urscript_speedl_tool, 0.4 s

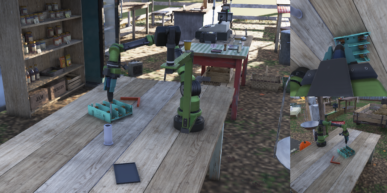R -196 581 1791, -16 97 -18, -73 0 68, 37. Camera 771, 0 33 94, 100 -1 0

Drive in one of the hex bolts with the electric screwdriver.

speedl(in_tool([0.000, -0.007, 0.000, 0.00, 0.00, 0.00]), a=5)
rq_move(180)
